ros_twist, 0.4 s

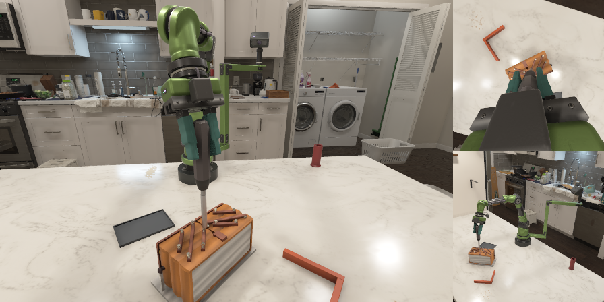R 374 -338 290, 33 -11 -94, -31 -95 0, 33. Camera 634 -599 417, -59 74 -33, 78 62 0

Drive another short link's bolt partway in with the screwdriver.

twist: {linear: {x: 0.000, y: 0.000, z: 0.000}, angular: {x: 0.00, y: 0.00, z: 0.00}}
gripper: {position: 0.023}
